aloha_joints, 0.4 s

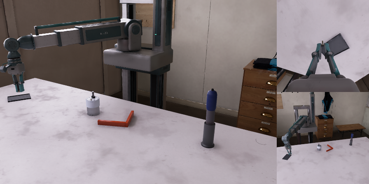R joints 26 86 102 102 7 -87 -51, 654 -266 67, 4 12 -99, 41 -91 -9, 8. Torso joints 605. Base. Camera 1387 972 515, -78 -53 -34, -56 83 0
[0.457, 1.507, 0.102, 0.102, 0.123, -1.521, -0.884, 0.09, 0.605, 0.000, 0.000, 0.000]

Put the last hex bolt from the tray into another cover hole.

[0.457, 1.517, 0.086, 0.085, 0.316, -1.542, -0.604, 0.00, 0.605, 0.000, 0.000, 0.000]
